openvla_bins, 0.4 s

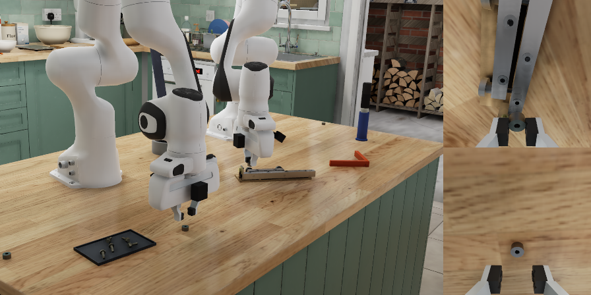R -83 151 1280, -3 96 26, 65 -18 74, 30. L 86 38 1632, -4 96 27, 39 26 -88, 16. Camera 1295, 3 -96 -27

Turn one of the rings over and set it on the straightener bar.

128 128 128 128 128 128 95 128 141 132 128 128 128 38
